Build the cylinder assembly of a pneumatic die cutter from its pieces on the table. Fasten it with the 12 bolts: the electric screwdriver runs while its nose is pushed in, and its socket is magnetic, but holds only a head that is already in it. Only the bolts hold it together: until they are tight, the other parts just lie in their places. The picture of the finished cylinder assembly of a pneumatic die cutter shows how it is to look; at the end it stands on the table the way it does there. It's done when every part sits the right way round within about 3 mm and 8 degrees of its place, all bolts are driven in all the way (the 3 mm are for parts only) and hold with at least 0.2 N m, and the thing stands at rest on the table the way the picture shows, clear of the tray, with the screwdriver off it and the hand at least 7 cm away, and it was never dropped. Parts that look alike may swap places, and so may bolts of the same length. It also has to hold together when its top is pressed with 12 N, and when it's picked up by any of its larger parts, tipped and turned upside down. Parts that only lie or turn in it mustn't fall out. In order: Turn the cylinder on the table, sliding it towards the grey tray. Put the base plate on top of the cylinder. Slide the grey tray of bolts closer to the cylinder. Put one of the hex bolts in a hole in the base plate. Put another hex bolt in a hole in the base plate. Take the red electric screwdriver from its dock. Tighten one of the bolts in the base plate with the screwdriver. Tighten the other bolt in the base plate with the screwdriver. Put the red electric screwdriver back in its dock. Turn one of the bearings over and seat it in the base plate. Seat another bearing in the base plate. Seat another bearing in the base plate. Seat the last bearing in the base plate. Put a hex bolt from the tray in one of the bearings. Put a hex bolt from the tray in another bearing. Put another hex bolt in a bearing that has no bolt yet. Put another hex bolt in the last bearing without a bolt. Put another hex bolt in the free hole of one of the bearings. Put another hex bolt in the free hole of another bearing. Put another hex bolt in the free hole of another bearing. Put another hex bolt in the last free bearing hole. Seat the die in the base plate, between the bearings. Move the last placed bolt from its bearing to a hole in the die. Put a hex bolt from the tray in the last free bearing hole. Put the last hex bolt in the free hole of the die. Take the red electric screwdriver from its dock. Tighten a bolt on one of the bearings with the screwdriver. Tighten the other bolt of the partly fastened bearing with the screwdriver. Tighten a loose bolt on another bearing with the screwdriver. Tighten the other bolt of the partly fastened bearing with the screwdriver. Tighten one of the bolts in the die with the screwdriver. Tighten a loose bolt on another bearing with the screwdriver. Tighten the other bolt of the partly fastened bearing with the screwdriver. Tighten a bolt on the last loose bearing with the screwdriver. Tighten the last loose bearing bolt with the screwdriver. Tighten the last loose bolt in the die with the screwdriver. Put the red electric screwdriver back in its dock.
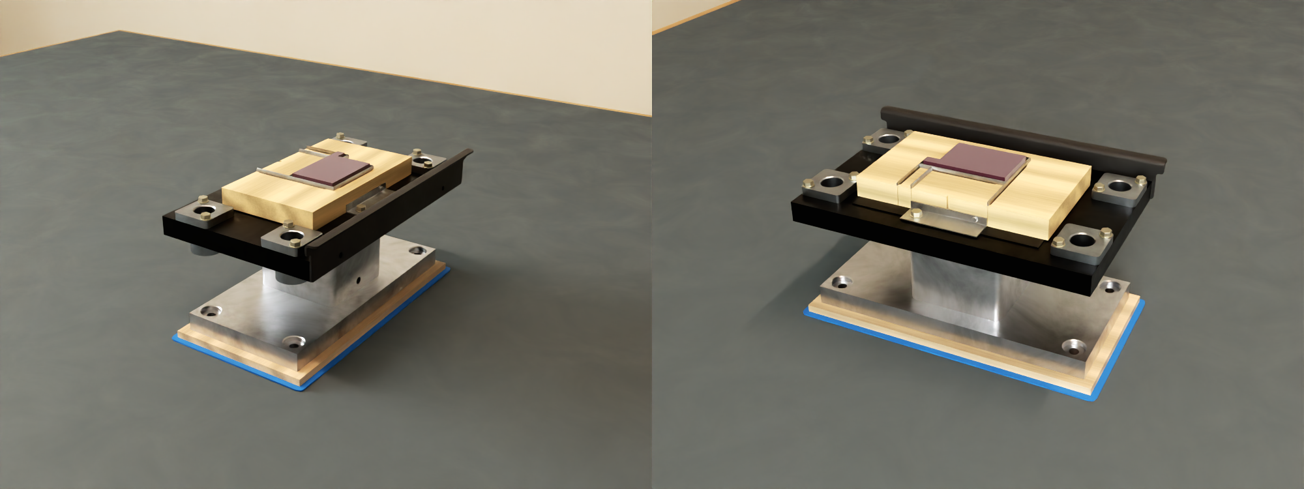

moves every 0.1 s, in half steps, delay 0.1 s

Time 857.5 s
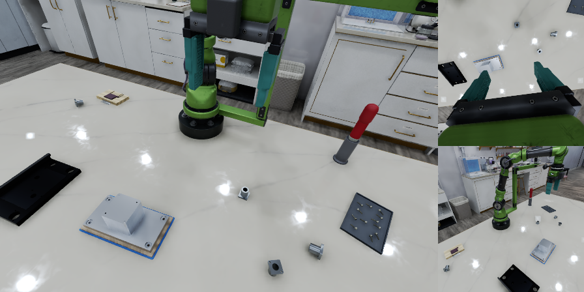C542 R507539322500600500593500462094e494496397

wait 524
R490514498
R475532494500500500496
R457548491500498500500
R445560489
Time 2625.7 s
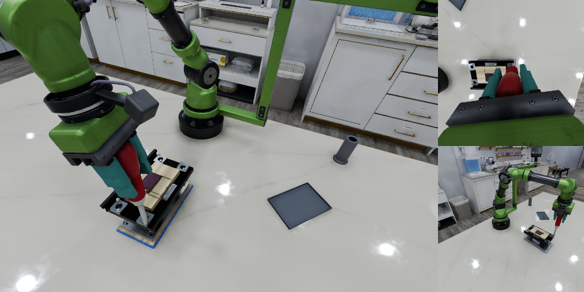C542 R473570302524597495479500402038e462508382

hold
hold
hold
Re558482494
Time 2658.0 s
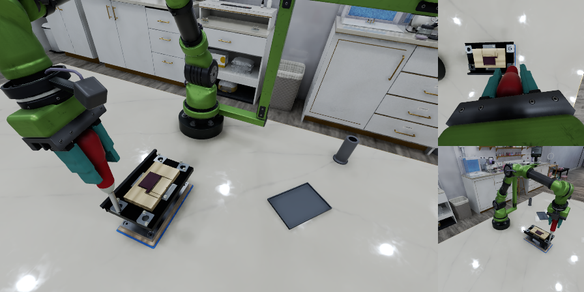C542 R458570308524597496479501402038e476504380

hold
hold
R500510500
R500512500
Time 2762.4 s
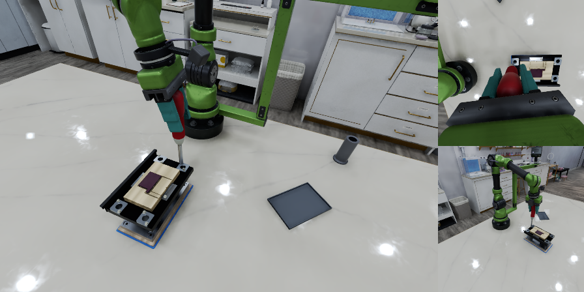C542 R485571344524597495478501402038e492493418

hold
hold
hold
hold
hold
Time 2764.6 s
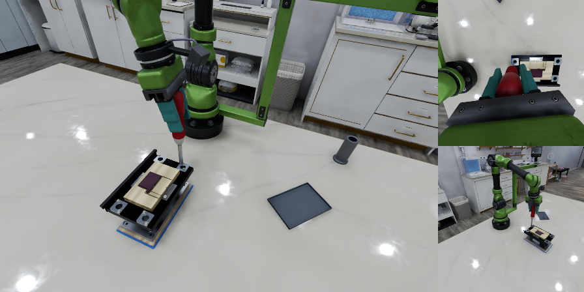C542 R485571344524597495478501402038e492493418

hold
hold
hold
hold
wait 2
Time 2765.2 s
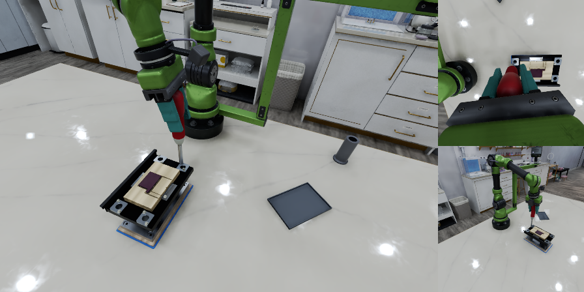C542 R485571344524597495478501402038e492493418

hold
hold
hold
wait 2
R500494500
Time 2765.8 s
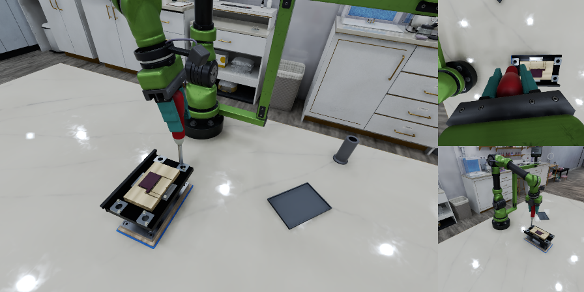C542 R485571344524597495478501402038e492493418

R502474500
R506470487
R513474470
R513488470
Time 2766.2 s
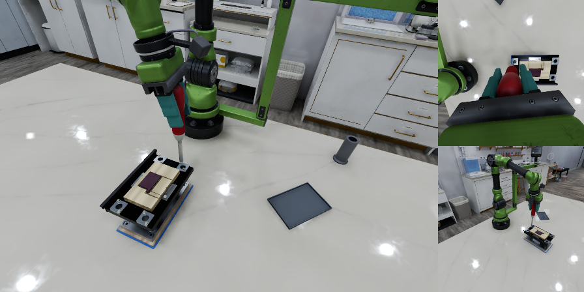C542 R485567342524597495479500402038e492494418

R510496477498500500500
R504500487
R501502494
R500502500
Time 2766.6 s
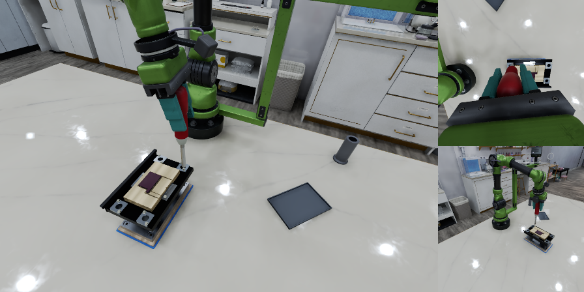C542 R487566337524597494479500402038e491493415

R500502502
hold
hold
hold
hold
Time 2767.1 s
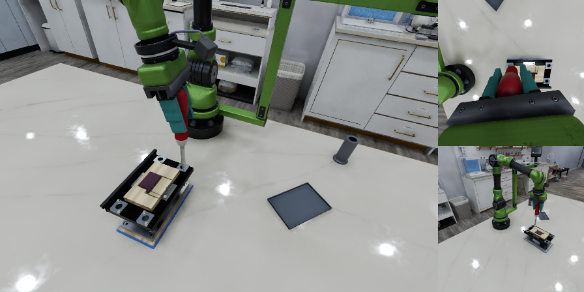C542 R487566337524597494479499402038e491493415

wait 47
R500500500
R500506500
R500510500
R500510500
R498510500
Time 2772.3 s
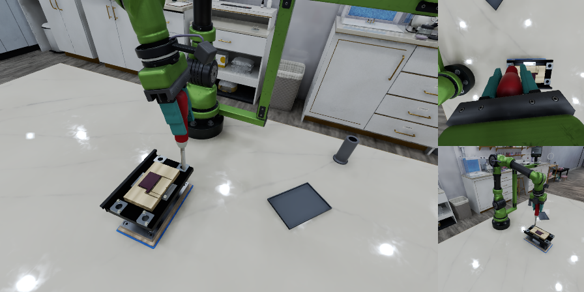C542 R487568337524597494479499402038e491494414

R498512500
R500510500
R502508500
R504508503
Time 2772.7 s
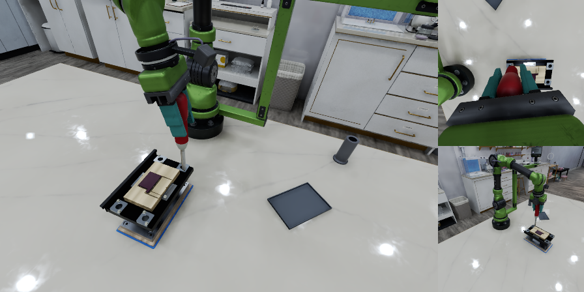C542 R487569337524597494478500402038e491494414

hold
hold
R502510500
R500510500
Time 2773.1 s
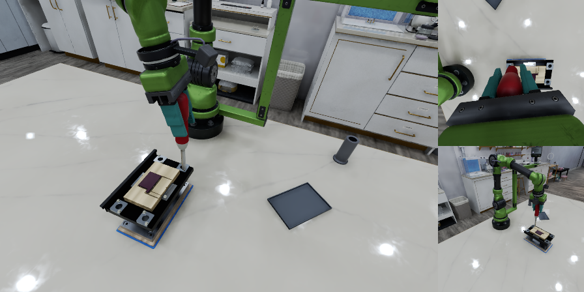C542 R487569337524597494478499402038e491494414

hold
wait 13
R502510500
R502510498
R504510499
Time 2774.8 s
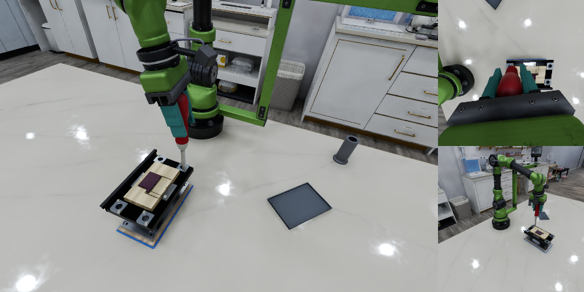C542 R487569337524597494478499402038e491494414

R504510503
R503510505
R501510506
R499510504
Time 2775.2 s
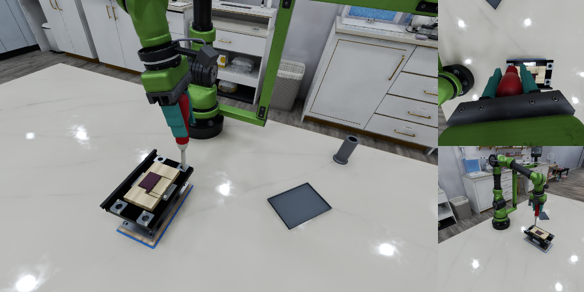C542 R488569337523597494479499402038e491494415

R497510504
R496510501
R496510499
R498510498
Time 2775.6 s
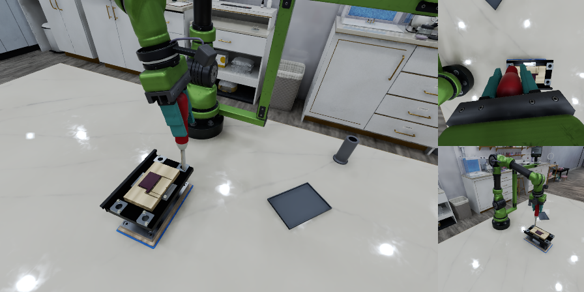C542 R487569338524597493479499402038e491494415

R501508496
R503508496
R505508497
R502508498
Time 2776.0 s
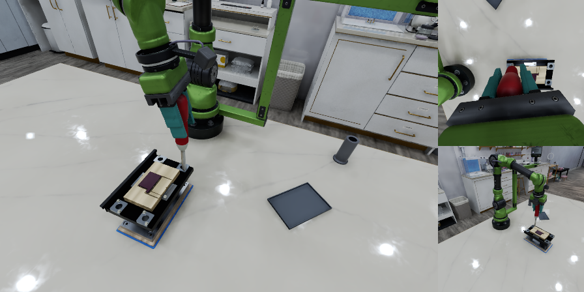C542 R487570337524597495478500402038e491494413

R500508502
hold
hold
R500510500
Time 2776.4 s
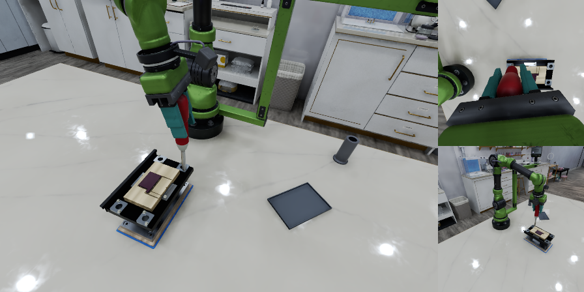C542 R487570337524597495479500402038e491494414

hold
hold
hold
hold
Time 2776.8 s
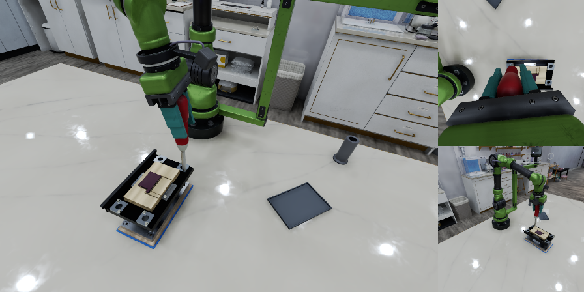C542 R487570337524597495479500402038e491494414

hold
hold
hold
hold
